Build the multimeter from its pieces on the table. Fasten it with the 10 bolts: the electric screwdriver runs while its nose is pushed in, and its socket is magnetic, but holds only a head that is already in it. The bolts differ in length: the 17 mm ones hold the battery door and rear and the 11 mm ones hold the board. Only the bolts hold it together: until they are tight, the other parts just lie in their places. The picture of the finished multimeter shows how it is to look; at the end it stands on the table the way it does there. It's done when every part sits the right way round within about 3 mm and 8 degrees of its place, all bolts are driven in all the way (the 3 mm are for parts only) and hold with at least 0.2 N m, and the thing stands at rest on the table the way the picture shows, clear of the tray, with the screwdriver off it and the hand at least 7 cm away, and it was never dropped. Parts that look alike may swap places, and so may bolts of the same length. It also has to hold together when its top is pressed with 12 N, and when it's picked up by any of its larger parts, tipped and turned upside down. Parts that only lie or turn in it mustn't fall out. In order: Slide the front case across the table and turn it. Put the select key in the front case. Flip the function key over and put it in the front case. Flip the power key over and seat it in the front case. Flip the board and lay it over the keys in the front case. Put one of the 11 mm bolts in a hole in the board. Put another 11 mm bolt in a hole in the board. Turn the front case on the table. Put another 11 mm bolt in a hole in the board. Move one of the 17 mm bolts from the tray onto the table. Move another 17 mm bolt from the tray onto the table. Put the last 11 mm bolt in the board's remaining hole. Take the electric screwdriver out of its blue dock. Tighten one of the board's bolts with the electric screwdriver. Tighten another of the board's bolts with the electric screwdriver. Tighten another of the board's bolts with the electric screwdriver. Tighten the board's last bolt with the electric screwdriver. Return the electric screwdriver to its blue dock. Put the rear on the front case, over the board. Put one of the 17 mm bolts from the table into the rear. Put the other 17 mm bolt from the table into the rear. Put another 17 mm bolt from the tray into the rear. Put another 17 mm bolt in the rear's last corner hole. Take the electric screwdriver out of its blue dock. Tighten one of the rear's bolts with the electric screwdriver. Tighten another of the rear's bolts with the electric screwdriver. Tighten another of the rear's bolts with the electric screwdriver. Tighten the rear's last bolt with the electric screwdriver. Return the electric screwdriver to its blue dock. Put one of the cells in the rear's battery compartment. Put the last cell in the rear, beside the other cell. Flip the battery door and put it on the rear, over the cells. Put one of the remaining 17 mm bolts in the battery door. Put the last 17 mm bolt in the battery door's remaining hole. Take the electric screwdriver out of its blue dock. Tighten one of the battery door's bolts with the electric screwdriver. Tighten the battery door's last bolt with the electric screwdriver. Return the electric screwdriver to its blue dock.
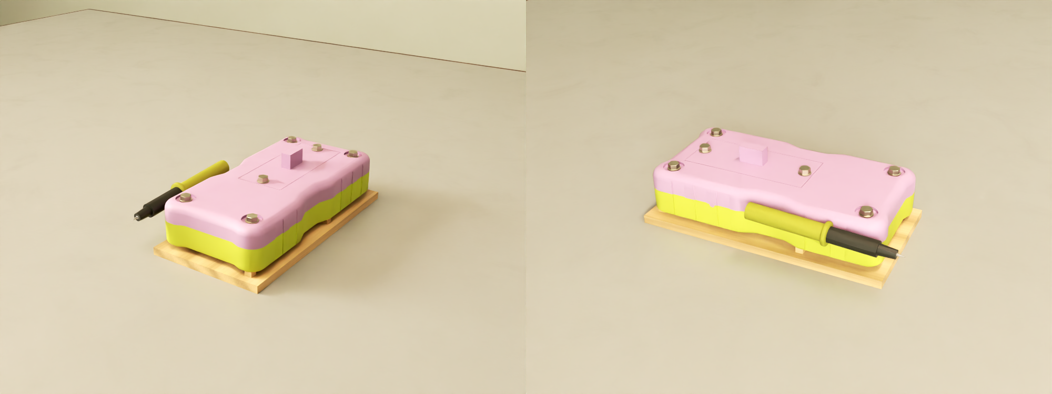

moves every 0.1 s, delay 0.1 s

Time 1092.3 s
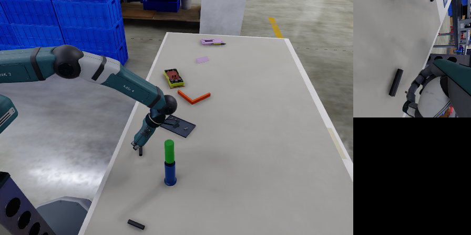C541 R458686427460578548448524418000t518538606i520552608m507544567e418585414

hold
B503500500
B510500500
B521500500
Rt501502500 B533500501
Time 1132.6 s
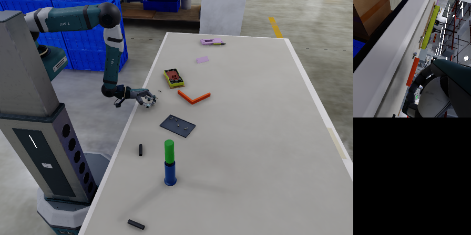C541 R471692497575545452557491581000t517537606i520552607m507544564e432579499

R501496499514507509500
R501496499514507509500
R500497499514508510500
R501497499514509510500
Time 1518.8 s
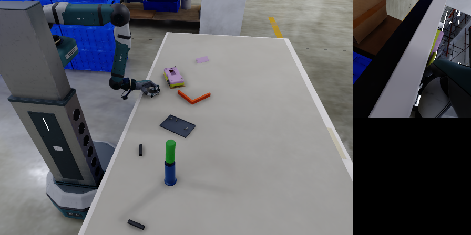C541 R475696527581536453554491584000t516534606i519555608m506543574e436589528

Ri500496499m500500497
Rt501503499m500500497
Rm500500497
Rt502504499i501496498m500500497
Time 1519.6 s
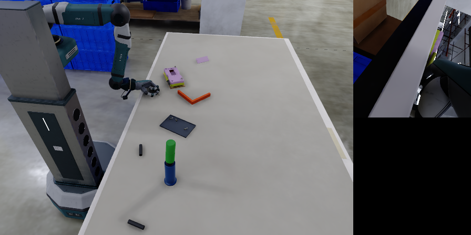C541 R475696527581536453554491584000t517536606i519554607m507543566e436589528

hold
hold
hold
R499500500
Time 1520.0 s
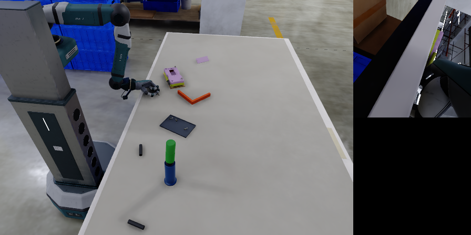C541 R475696527581536453554491584000t517537605i519553607m507544564e436589528

R499493500i500497499
R499485500501500501500m500500501
R500483500505502504500
R500487499510504507500m500500502
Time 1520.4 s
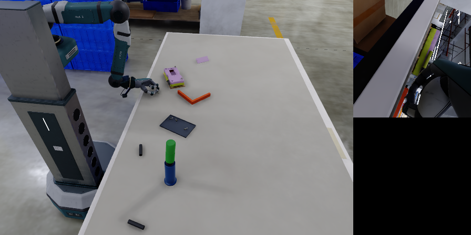C541 R474692527580537453554490584000t518537605i519552607m507544565e436586529

R500492499514505509500
R501495500515506510500
R501496500515507511500i500499500m500500501
R501496499515507511500
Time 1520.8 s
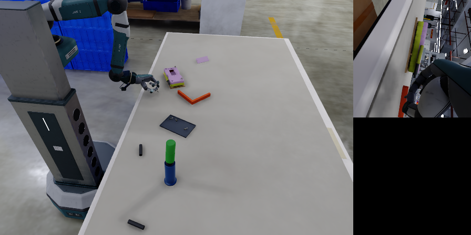C541 R474690527570556456562482577000t518537605i519552607m507544566e435576527

R500496499515508511500
R501497499514508510500m500500501
R501497499514509510500t500501500i500498499
R501497499514509510500
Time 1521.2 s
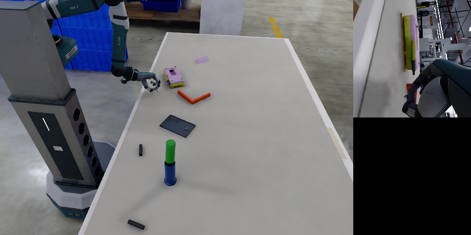C541 R474689527556574463573477565000t518537605i519552607m507544567e434567526

R501496499514510510500
R501497499513510510500t500502500
R501497499513510510500
R501497499513511510500
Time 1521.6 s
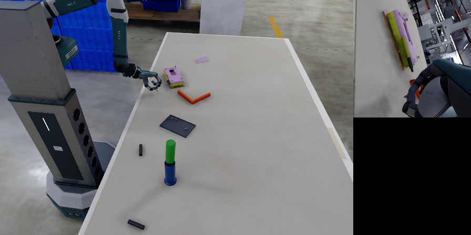C541 R474689527540587472584477549000t518537606i519551608m507544567e432560524

R501497499513511509500
R501498499512512509500
R501498499512512510500
R501498498511512510500
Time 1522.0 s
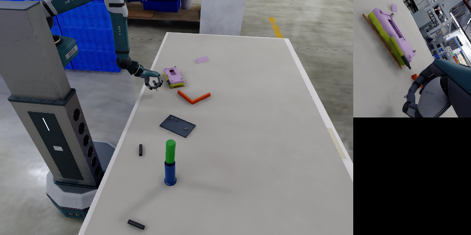C541 R473688527526595482593481532000t518538606i519552608m507544568e429554523

R501498498511513509500
R501498498511513508500
R501498499509511507500
R500499499507509506500
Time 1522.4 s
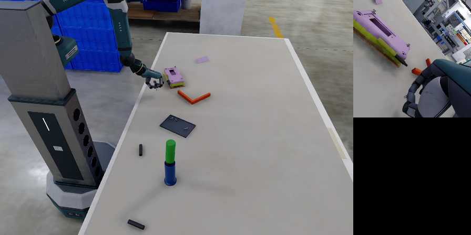C541 R473688527511599495599489512000t517538606i519552608m507544568e428551521

R500500499504505504500
hold
hold
R500499500500500500500
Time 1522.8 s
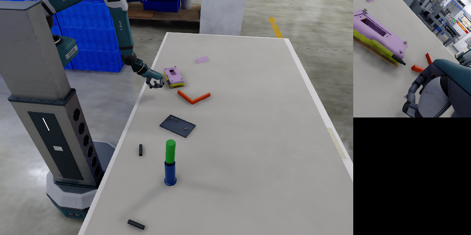C541 R473687526505600501600495503000t517538606i519552608m507544568e427549521

hold
hold
R499494500m500500501
R499480500i500499500
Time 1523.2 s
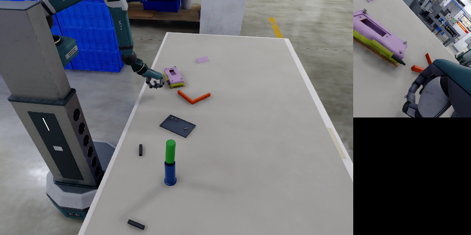C541 R473687526505600501600495503000t517538606i519552608m507544568e427549521

R501470507500498500500t500501500m500500502
R505471522500495501500
R508481537500492502500m500500502
R511491546500490502500t500500499
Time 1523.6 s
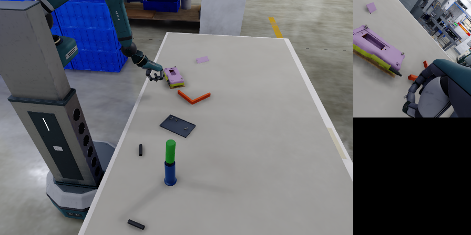C541 R474677530505600501600495506000t517538606i519552608m507544569e422541522

R512498550500489502500
R512500552500489502500m500500501
R512500553500490502500
R511500553500490502500
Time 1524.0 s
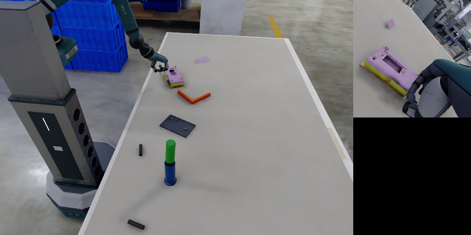C541 R479675549502600501598498521000t517537606i519551608m507544570e420541532

R511500553500491502500m499500501
R512499553500491501500
R510504546500492501500
R506513531500495501500
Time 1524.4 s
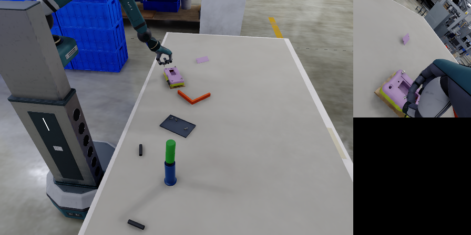C541 R484675571499600500594501534000t517537606i519551608m506544571e420545543

R502516516
R500510506
hold
hold
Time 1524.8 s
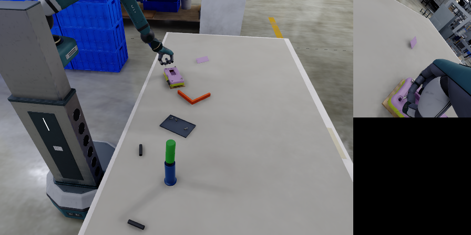C541 R486680579498600500592502538000t517537606i519551608m506544571e422550547

hold
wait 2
Rt500500501
hold
Rt500501500
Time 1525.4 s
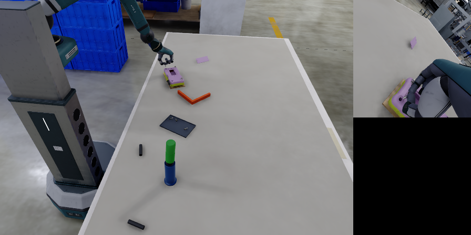C541 R486680579498600500592502538000t517537606i519551608m506544571e422550547

hold
hold
hold
hold
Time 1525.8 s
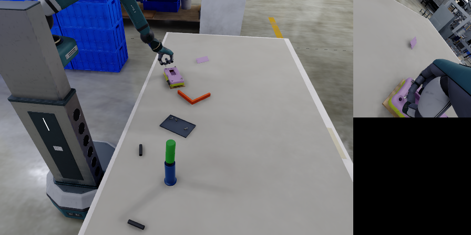C541 R486680579498600500592502538000t517537606i519551608m506544571e422550547

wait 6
R501501501
R502507501
R503511501
R502509500
hold
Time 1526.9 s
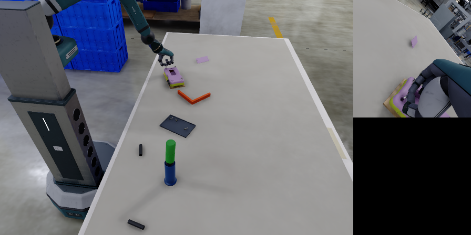C541 R486683579498600500592502538000t517537606i519551608m506544571e423553548

hold
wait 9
R499500499
hold
hold
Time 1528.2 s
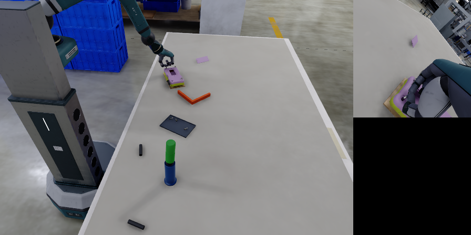C541 R486684579498600500592502538000t517537606i519551608m506544571e423553548

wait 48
R500503500
R500504500
R500503500
hold
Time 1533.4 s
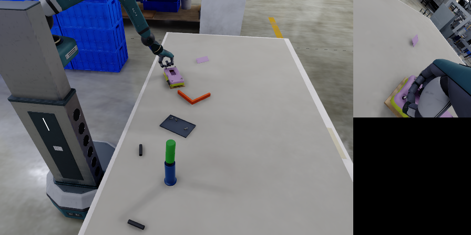C541 R486684579498600500592502538000t517537606i519551608m506544571e423554548

hold
hold
hold
hold
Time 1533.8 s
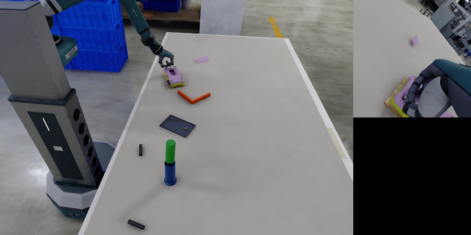C541 R486685579498600500592502538000t517537606i519551608m506544571e423554548

hold
R500503500
R500505500
hold
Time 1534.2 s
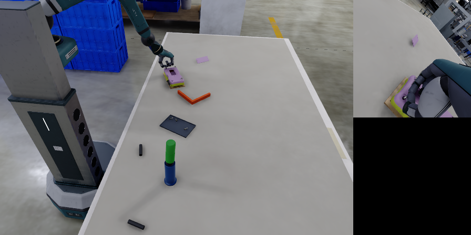C541 R486685579498600500592502538000t517537606i519551608m506544571e423554548

hold
hold
hold
hold
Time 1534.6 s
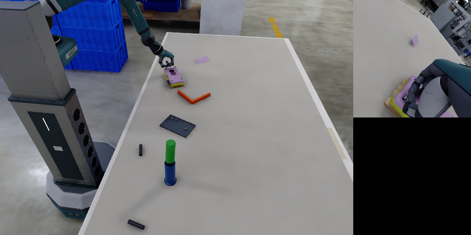C541 R487685579498600501592501538000t517537605i519552608m506544572e423554548

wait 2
R499501499
R499496499
R499489500
R499485501
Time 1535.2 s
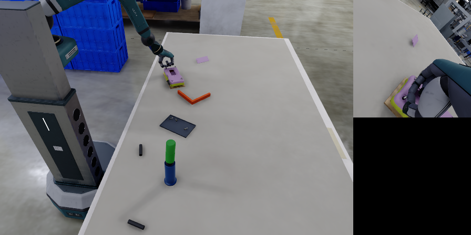C541 R486684579498600500592502538000t517537606i519552608m506544572e423554548

R499489501
R499496500
hold
R500500500
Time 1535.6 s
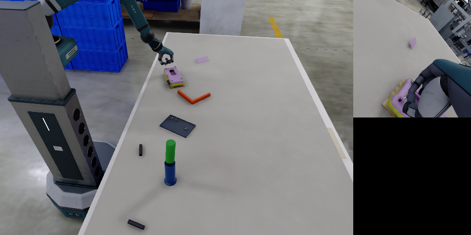C541 R486680579498600500592502538000t517537606i519551608m506544572e422550547

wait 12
R500501500
R500506500
R500511500
R500509500
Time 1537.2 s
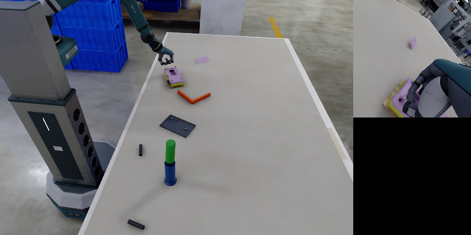C541 R486680579498600500592502538000t517537606i519551608m506544572e422551547

R500504500
hold
hold
hold
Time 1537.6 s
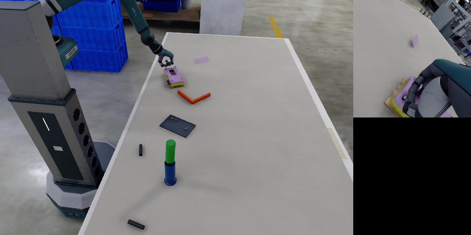C541 R486683579498600500592502538000t517537606i519551608m506544572e423553548

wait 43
R500502500
R500504500
R500504500
hold
hold
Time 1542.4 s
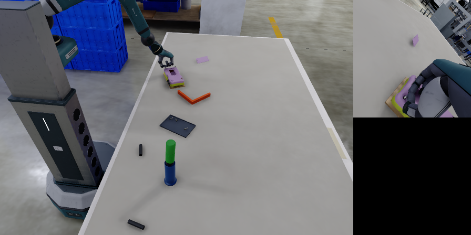C541 R486685579498600500592502538000t517537606i519551608m506544572e423554548

hold
hold
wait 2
R500501500
R500503500
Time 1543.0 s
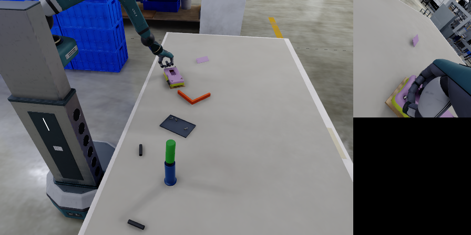C541 R486685579498600500592502538000t517537606i519551608m506544572e423554548

hold
hold
hold
hold
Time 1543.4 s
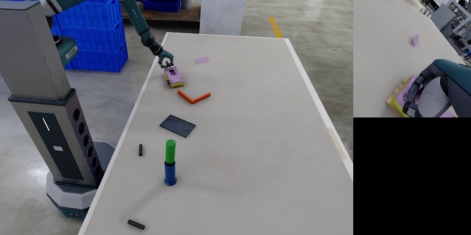C541 R486686579498600500592502538000t517537606i519551608m506544572e423555548

hold
hold
hold
hold
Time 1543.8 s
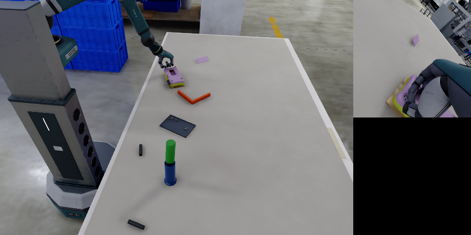C541 R486686579498600500592502538000t517537606i519551608m506544572e423555548

Rt500498500i500502500
Rt500497500i500503500
hold
Rt500501500i499504500m500500501
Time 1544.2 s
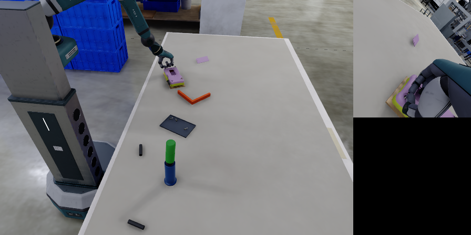C541 R486686579498600500592502538000t517536606i519552608m506544572e423555548

Rt501500500i499505500m500500502
hold
Rt500498500i499504500
Ri500502500
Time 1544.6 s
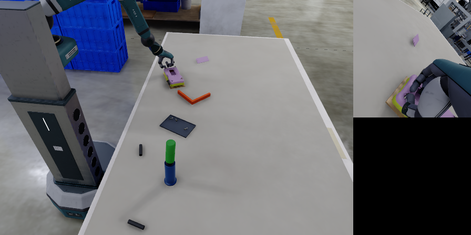C541 R486686579498600500592502538001t518535606i518558608m506544573e423555548

R500498500m500500501
R500490500
R500482500500500499500
R500475500
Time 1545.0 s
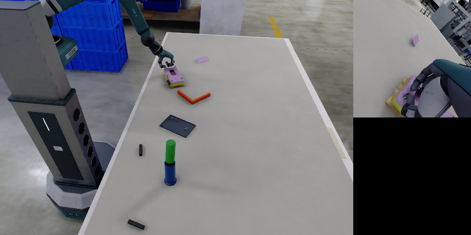C541 R486684579498600500592502538003t517534606i518560608m506544574e423553548

R499476500500500499500
R499485500
hold
hold
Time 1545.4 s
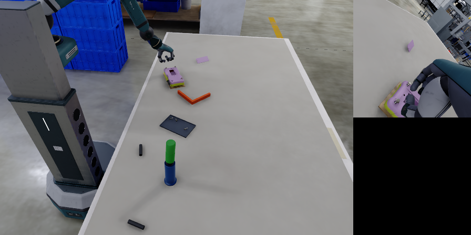C541 R486675579499600501592500538003t517534606i518560608m506544574e420547547

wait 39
R500500499
R503501488500502500500
R506503472500506500500
R509504458500509500500
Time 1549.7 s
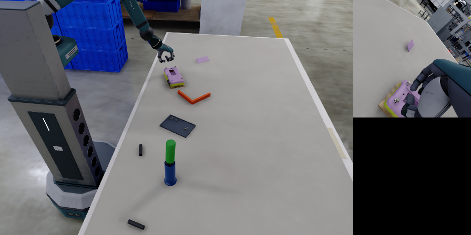C541 R486676578499600501593500537003t517534606i518560608m506544574e420547546

R509504450500510500500
R510504446500511500500
R510505445500511500500i500501500
R511506445500511500500
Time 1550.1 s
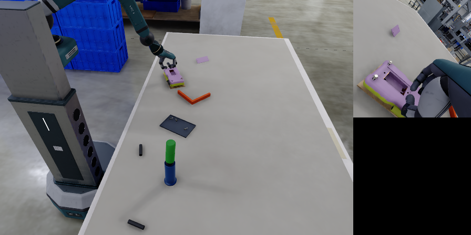C541 R489677561499600501596500526003t517534606i518560608m506544574e423547537

R511505444500511500500
R511505444500511500500
R511505444500511500500t500499501
R511505444500511500500
